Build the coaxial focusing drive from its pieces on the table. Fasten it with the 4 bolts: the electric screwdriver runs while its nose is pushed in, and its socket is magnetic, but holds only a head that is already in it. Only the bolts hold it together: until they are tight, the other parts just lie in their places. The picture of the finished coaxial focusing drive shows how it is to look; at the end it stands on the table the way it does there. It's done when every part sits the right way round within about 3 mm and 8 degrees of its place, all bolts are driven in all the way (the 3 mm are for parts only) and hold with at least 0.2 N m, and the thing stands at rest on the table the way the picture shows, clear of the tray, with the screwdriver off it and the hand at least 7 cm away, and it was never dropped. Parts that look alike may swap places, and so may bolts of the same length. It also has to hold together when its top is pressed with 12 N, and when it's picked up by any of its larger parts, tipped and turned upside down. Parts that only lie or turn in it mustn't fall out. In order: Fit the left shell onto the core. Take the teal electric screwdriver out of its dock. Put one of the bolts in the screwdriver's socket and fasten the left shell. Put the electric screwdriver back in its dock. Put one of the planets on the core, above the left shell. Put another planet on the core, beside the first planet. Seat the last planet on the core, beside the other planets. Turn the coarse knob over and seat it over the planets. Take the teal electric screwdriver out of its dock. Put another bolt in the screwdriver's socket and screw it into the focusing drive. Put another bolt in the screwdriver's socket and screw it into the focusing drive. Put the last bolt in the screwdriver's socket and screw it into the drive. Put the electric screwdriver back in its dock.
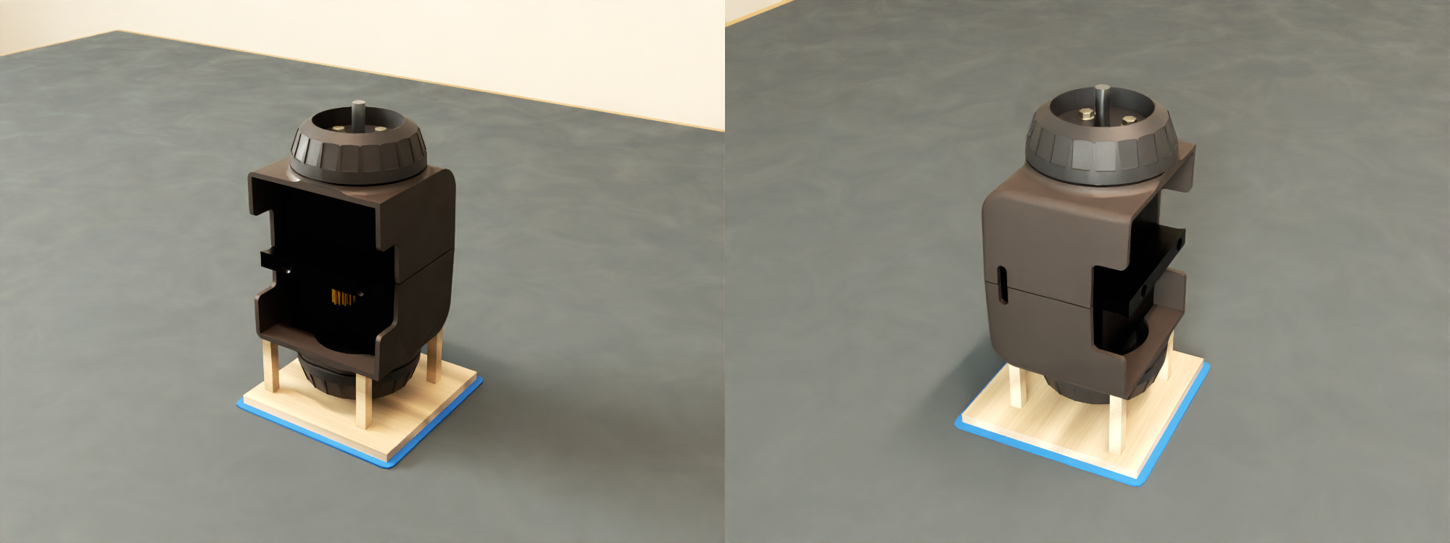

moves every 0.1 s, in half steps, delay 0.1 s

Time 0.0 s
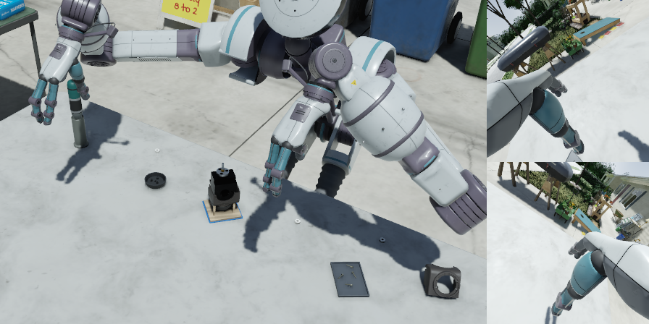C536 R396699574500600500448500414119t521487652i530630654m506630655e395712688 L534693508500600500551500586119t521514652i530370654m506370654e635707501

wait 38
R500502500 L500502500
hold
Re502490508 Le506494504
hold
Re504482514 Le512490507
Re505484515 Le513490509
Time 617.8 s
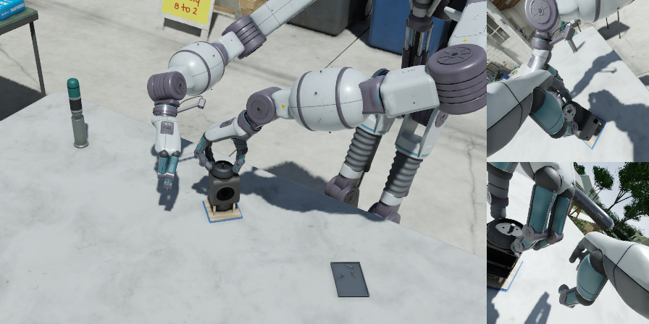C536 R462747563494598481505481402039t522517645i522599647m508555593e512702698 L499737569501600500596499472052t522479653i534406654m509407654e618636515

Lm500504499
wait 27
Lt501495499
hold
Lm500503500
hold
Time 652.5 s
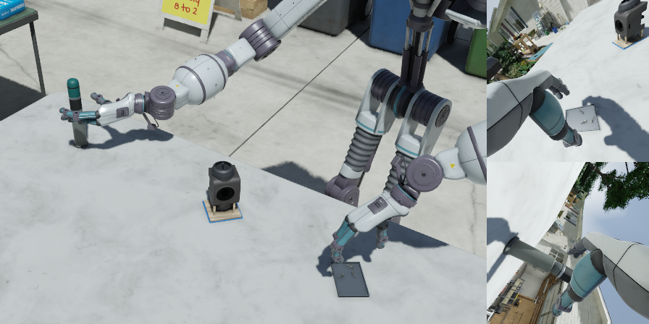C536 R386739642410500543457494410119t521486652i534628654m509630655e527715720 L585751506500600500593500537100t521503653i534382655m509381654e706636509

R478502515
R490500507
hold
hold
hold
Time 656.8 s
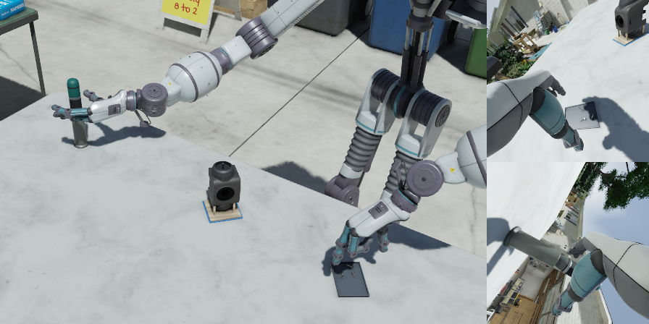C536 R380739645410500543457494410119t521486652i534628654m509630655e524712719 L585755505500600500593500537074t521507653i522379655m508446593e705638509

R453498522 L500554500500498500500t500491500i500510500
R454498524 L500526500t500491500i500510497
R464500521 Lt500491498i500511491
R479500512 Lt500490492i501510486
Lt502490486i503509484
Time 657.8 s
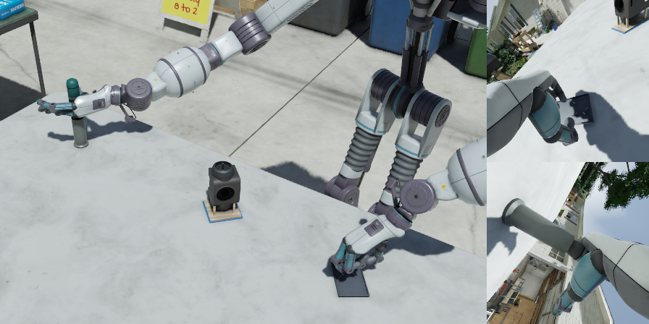C536 R368739651410500543457494410119t521486652i534628654m509630655e518707716 L585767506500600500593500537025t524475634i525415635m508446593e701644508

Li501505500
Rt500501500i500499500 Lt500493500i500504500
Rt505513504i499473503m499488500 Lt500492500i500502500
Rt514535504i497435485m498449488 Lt500503500m500500499
Rt520566492i496426448m498428459 Lt500503499i500503499m500500497
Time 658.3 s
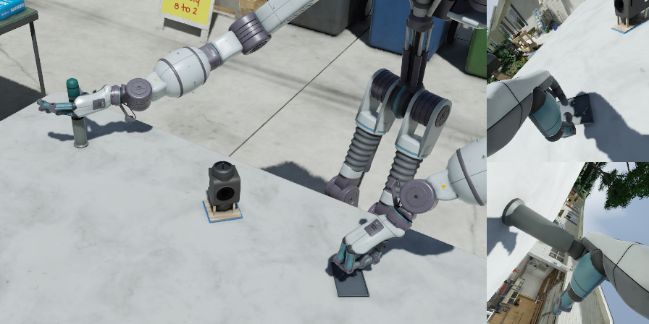C536 R368739651410500543457494410114t523489653i533619657m509627655e518707716 L585767506500600500593500537007t524463633i526424635m508446593e701644508

Rt518573478i498459425m499439437 Lt500503500m500501496
Rt510553474m500473442 Lm500500496
Rt505526483i500505476m501493472 Lm500500496
Rt501509491i500503491m500499491 Lt500499500
R501500502t500511490i500504490m500500493 Lm500500498
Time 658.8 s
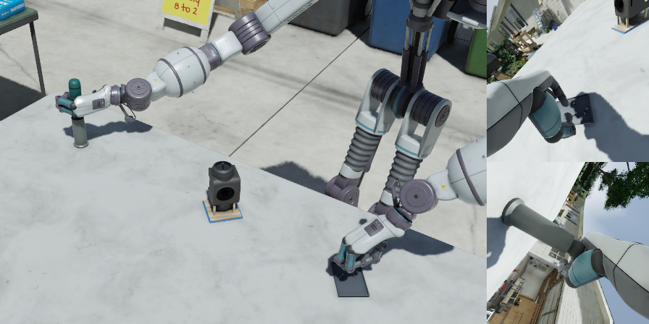C536 R368739651410500543457494410000t546569635i529548589m507549590e518707716 L585767506500600500593500537008t524465633i527427635m508446588e701644508

Rt500509494i501504489m500500492
Rt501502499i501505488m501501490 Lt501496498i501503498
R501500502500498500500t501503498m501501489 L500500500t501492497i501507497m500499498
Rt500504497i501506487m501501489 Lt501491497i501507497m500500496
Ri501507487m500502488 Lt500499502i499494502m500500503
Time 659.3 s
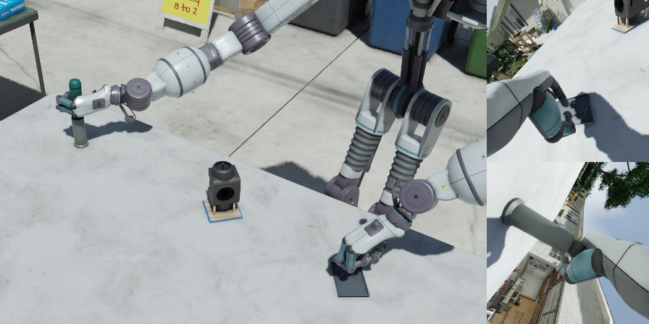C536 R367739651410500543457494410000t547573631i530548588m508548589e518707716 L585767506500600500593500537002t525460631i528430633m509446585e701644508

Ri501508486m500503487 Lt499502503
Ri500508486m500503487 Li499493503
Ri500508485m501504486 Lm500500503
Rm501504485 Lm500500503
Ri501508485m501505485 Lm500500504
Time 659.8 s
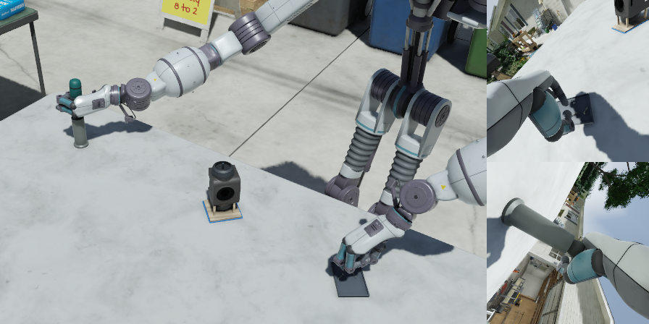C536 R367739651410501543457494410000t547573630i529547587m507547587e517707716 L585767506501600500593500537003t524459633i527425635m509446589e701644508

Ri501508485m501506484
hold
Ri501508485
R503500501
hold
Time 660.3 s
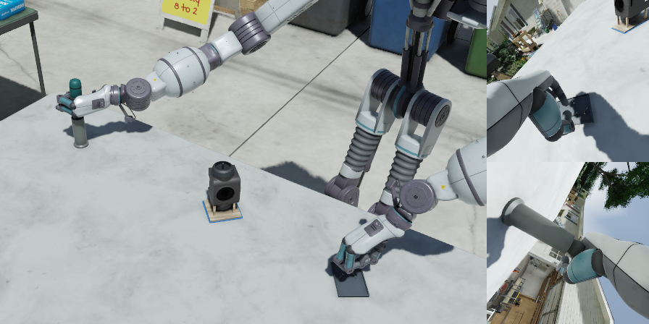C536 R367739651410500543457494410000t547573630i529547586m508546586e517707716 L585767506501600500593500537004t524459633i527425635m509446593e701644508

Ri501508485m500506484
hold
hold
Ri500508484
hold
hold
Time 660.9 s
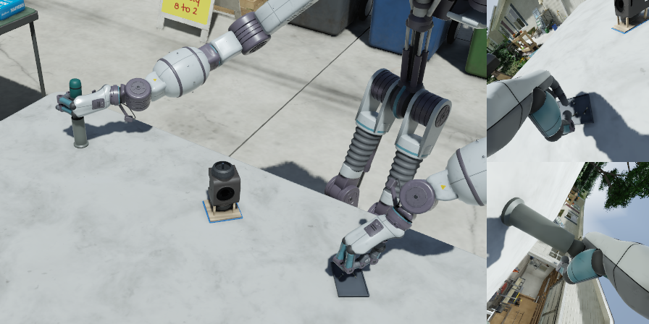C536 R367739651410500543457494410000t547573630i529547586m507546586e517707716 L585767506501600500593500537004t524459633i527425635m509446593e701644508

hold
hold
Ri501508485
hold
hold
hold
hold
Rm501507485
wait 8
Rm501507486
hold
hold
Ri501508484
hold
hold
L502510499
L503530496
L505540496
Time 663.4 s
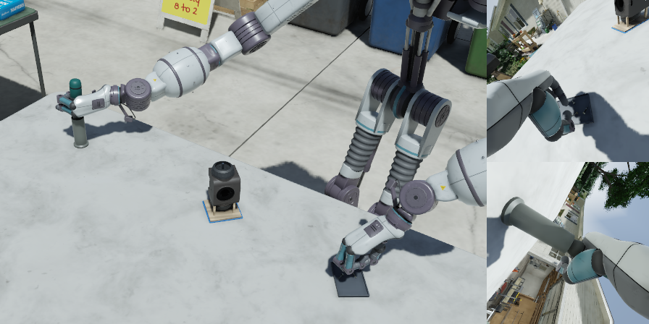C536 R367739651410500543457494410000t547573630i529546586m508546585e517707715 L585768505501600500593500537004t524459633i527425635m509446593e701644508

L503536496
L500524500
L498516501
Rm500507486 L498508501
L500506500
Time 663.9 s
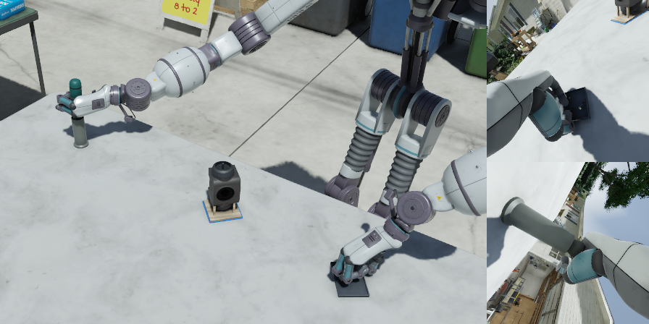C536 R367739651410500543457494410000t547572630i529546586m508546585e517707715 L585776505501600500593499537004t524459633i527425635m509446593e699649509

L498506501
L495506498
L490504498t500500501
L489504496
L491504495
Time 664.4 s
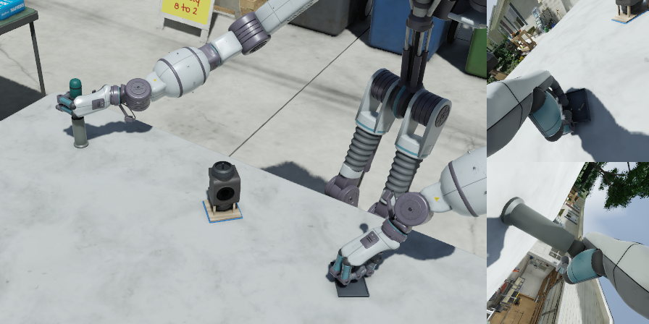C536 R367739651410500544457494410000t547572630i529546586m507546585e517707715 L584776505501600500593499537003t524459633i527426635m509446593e697649509

Ri500508485
Li499498501
hold
Rm501507486 Li499498502
Ri501508485 Li499498502
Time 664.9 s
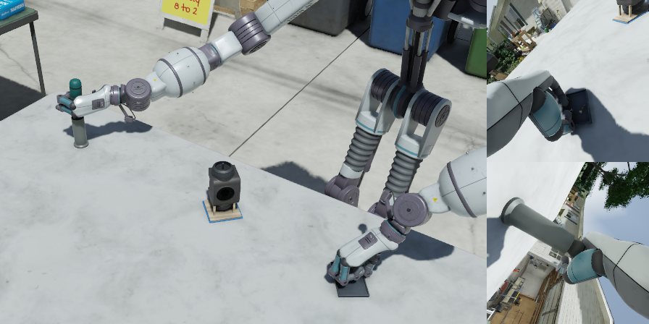C536 R367739651410500544456494410000t547573630i529546586m507546585e517707715 L583776504500600500593500537003t524459633i527426634m509446593e696650508

Li499497502
hold
Lt501500500
hold
Li499496502
Li499496503
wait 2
L500502500t499500500
Lt500499500i500500501
Lt500497499i501502499m500500498
Lt500495498i501505498m500501496
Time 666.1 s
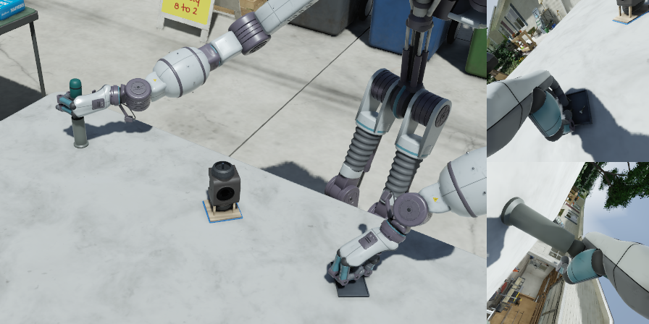C536 R367739651410500544457494410000t547573630i529546586m508546585e517707715 L583776504500600500593500537003t524459633i527425635m509446593e697650508

Lt500495498
Lt500496498i500503499m500500496
Lt499503502i499498502m500499504
hold
Lt500501501i500500501m500499503
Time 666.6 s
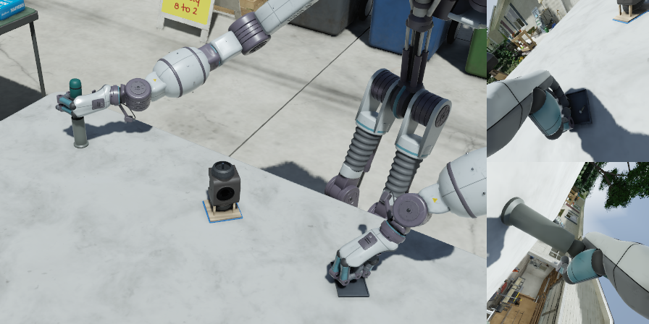C536 R367739651410500543457494410000t547573630i529546586m508546585e517707715 L583776504500600500593500537000t524454631i527430634m509446589e696650508

Lt501496498i501503499m500500497
Lt501494497i501505498
Rm500507487 L503502501t500496499i500503499m500500496
Lt500497500i500502500m500500496
Lt500498500i500502500m500500496
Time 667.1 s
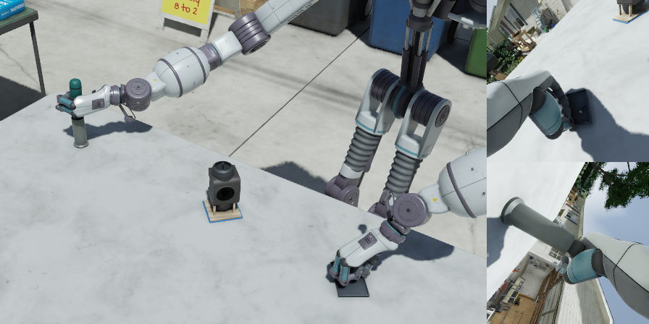C536 R367739651410500543457494410000t547573630i529546586m508546585e517707715 L583776504500600500593500537000t525452631i528433633m509446589e696650508

Lt500497499i500503499m500500496
Lm500500496
Lm500500496
Lm500500496
Lm500499497
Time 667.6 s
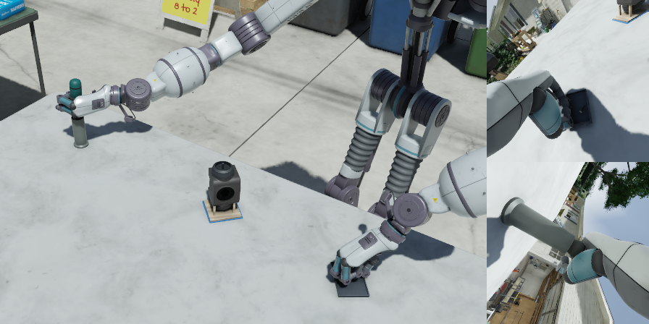C536 R367739651410500543457494410000t547573630i529546586m507546586e517707715 L583776504500600500593500537000t524451632i528433634m509446582e696650508

Rm501507486 Lt501496499
Lm500499499
L500500500
L500496500i501503499
L500490500
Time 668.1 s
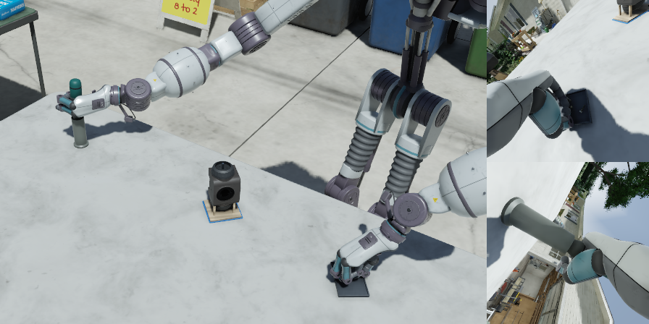C536 R367739651410500544457494410000t547573630i529546586m508546586e517707715 L583776504500600500593500537000t524451632i528433634m509444579e697650508

L501484502
L501480502i500503499
L501480502e503482496
R500500500500500500500 L500504500
hold
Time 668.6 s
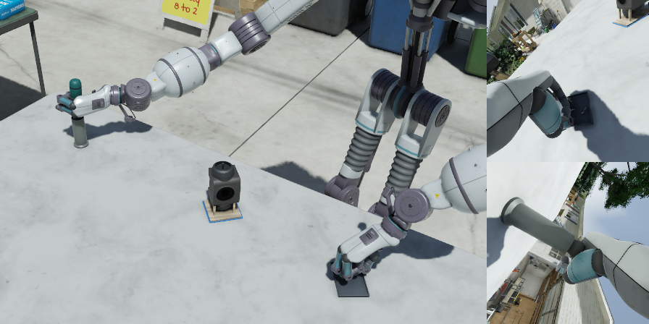C536 R367739651410500543457494410000t547573630i529546586m508546586e517707715 L583773504500600500593500537000t525450632i528434634m509444579e698647508

hold
Lt500497498
hold
R501500502
hold
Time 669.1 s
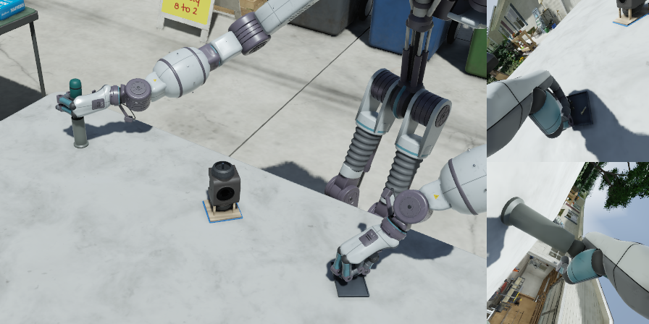C536 R367739651410500544457494410000t547573630i529546586m508546585e517707715 L583774504500600500593500537000t524450632i528434634m509444579e697648508

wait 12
Rm500507486
hold
hold
hold
hold
hold
hold
Rm501507486
hold
hold
hold
hold
hold
hold
hold
hold
hold
Ri501508486
hold
hold
hold
hold
hold
hold
hold
hold
hold
hold
hold
Rm500507486
L500498500
L500490500t500500499i500499500m500501504
L500480500t500505501i499494501m500502509
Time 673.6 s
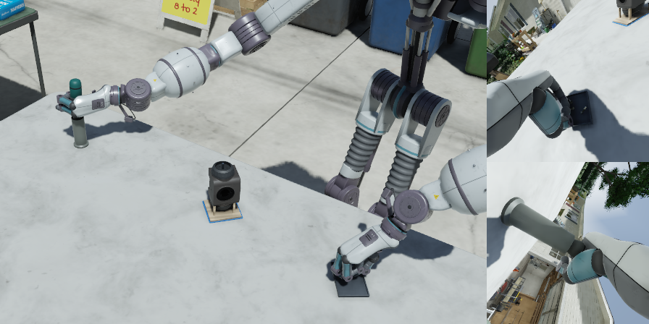C536 R367739651410500544456494410000t547573630i529546586m507546585e517707715 L583774504500600500593500537000t524450632i528434634m509444579e697648508

L501476502t500508501i499491501m500500510
L501476502i499493501m500500505
L500476500t500505501m500500503
L499476498m500500505
Rm501507486 Lm500500504
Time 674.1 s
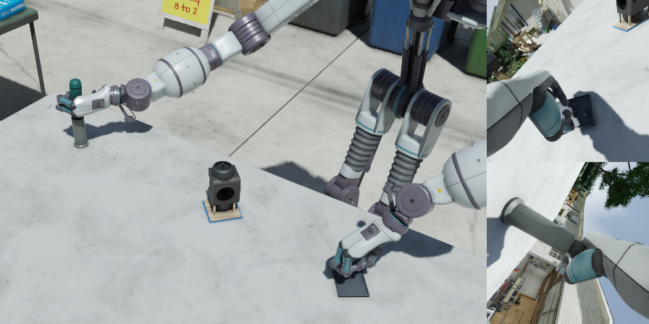C536 R367739651410500544456494410000t547573630i529546586m507546585e517707715 L583769504500600500593500537002t524458633i527425635m509446589e699645508

hold
hold
hold
hold
hold
hold
hold
hold
hold
hold
hold
hold
hold
hold
hold
hold
hold
hold
hold
Rm500507486
hold
hold
hold
hold
hold
hold
hold
hold
hold
Rm501507486
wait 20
L501502502
L501514502500504500500
Rm500507486 L503524501500508500500
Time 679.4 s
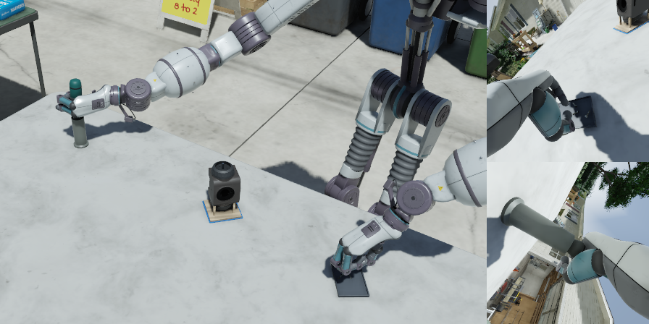C536 R367739651410500544456494410000t547573630i529546586m508546585e517707715 L583767504500600500593500537004t524459633i527425635m509446593e699644508

L502528499500510500500
L500526500
L498522501
L500520500
L498514496
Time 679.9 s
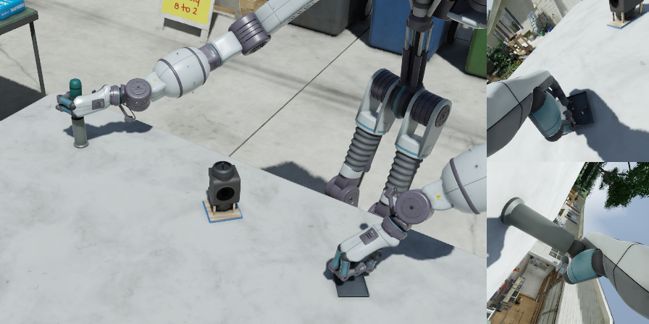C536 R367739651410500544456494410000t547573630i529546586m507546585e517707715 L583773505501600500595499532004t524459633i527425635m509446593e697647508

L501510497
L500508500
L501506502
L501504502
hold
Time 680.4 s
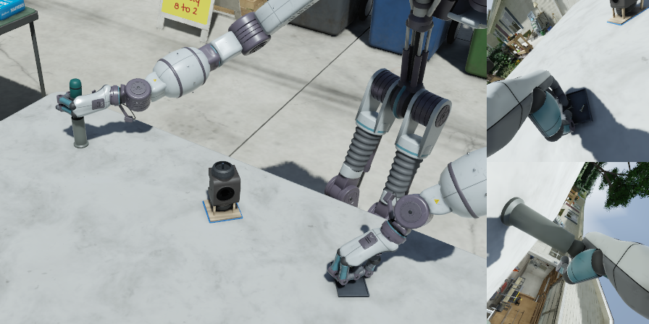C536 R367739651410500544456494410000t547573630i529546586m507546585e517707715 L583776504501600500595500533004t524459633i527425635m509446593e696649508

hold
Rm501507486
hold
Li500499501
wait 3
Li499499501
hold
hold
L500502500
Ri500509486 L500504500t500499500
Li500501500
Lt500497499i500502499m500500499
Lt501495498i501504499m500501496
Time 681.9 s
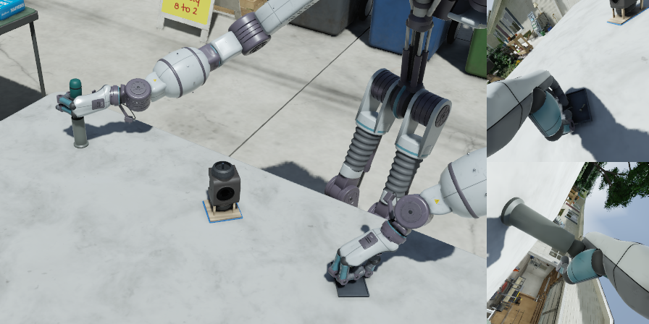C536 R367739651410500544456494410000t547573630i529546586m508546585e517707715 L583776504500600500595500533003t524458633i527425635m509446593e696649508

Lt501495498i501504499
L500502500i500504499m500500496
Ri501508486 Lt500497499i500503499m500500496
L500502500t499503502i499497502m500500503
L501502502t499503502m500500506
Lt499502501i499498502
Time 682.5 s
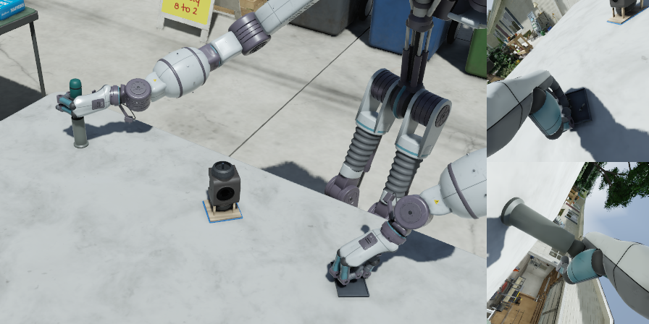C536 R367739651410500544456494410000t547573630i529546586m508546585e517707715 L583777504500600500595500533000t525453632i528431633m509446587e696649508

Lt500498500i500501501m500499501
L500504500t501496498i501503499m500500496
Lt501495498i501504499
Lt500501501i500499502m500500502
R500500500500500500500 L500498500i499497503
